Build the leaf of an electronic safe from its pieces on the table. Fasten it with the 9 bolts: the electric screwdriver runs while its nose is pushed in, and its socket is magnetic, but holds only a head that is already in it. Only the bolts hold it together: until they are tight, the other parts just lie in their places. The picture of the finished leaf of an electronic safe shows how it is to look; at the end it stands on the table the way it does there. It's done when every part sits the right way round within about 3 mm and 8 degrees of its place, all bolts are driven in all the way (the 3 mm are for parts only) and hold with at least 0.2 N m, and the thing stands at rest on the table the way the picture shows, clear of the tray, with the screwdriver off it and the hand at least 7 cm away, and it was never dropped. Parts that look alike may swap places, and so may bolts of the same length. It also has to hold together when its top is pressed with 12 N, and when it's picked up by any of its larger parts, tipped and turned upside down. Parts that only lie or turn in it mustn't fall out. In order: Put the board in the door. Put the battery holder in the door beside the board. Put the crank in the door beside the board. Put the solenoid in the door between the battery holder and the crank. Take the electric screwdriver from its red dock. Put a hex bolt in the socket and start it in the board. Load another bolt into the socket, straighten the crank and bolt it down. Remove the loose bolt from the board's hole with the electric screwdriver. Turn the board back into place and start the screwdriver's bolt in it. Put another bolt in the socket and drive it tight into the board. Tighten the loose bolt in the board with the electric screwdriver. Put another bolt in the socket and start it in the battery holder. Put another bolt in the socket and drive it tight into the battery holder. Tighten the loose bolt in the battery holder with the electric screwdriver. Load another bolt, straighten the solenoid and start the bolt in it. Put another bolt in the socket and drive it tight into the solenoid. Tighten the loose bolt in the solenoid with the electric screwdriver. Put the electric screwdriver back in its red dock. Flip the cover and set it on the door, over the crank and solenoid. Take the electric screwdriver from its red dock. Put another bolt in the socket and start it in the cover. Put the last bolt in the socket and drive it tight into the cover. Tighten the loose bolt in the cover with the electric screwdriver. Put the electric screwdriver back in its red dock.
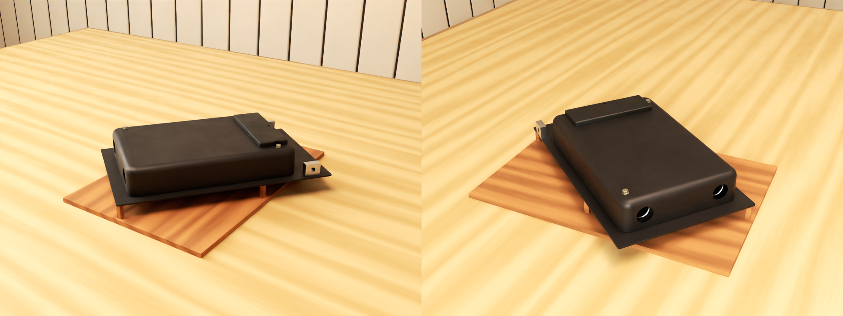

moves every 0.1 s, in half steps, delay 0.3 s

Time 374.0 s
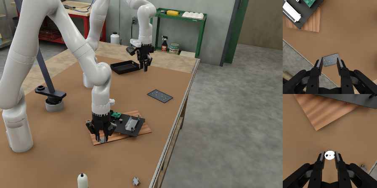C531 R468686456499600499600501491026e419545465 L512650571501600501448500585038e454538614

R531496599500510500500
R529496599500510500500
R529494599500508498500
R528498594500508500500
R528500592502508500500
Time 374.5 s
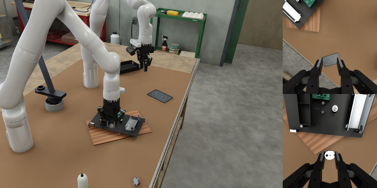C531 R476685482499600499598501482026e421548479 L512650571501600500448500585038e454538614

R524510578502508500500
R520520561500506498500
R511532538
R506538519
R503534504e516516514
